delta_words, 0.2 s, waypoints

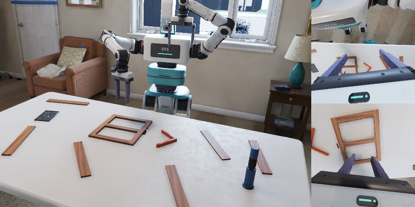R -175 592 1535, 0 100 1, -81 0 59, 62. L 163 304 1750, -1 100 0, 98 1 -21, 128. Base. Camera 767, 1 37 93, 100 -3 0

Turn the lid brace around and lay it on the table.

R right 3 down 10 near 10 cw 16 L right 0 tipaway 0 B500500500
